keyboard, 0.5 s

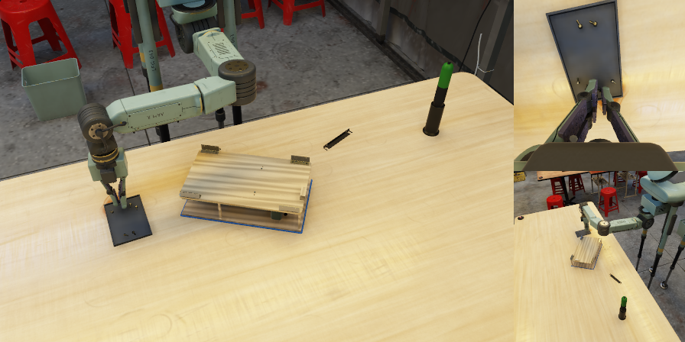R -380 917 889, 0 100 0, -98 0 -21, 6. Base. Camera 1713, -2 68 73, 100 3 0

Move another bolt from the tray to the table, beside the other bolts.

> d72 r53 w32 q29 x1
